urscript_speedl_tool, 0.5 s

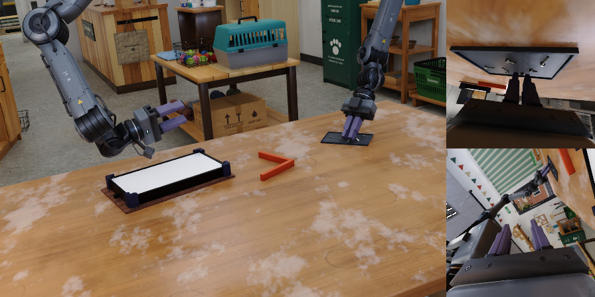R -157 392 1377, 90 -17 40, 0 92 39, 42. L 341 560 1532, -47 70 -54, 75 0 -66, 12. Base. Camera 583, -3 35 94, 100 10 0

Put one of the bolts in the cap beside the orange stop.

speedl(in_tool([0.000, 0.000, 0.000, 0.00, 0.00, 0.00]), a=5) # right
rq_move(142) # right
speedl(in_tool([0.003, 0.001, 0.004, 0.01, 0.00, 0.01]), a=5) # left
rq_move(201) # left
set_base([0.000, 0.000, 0.000])
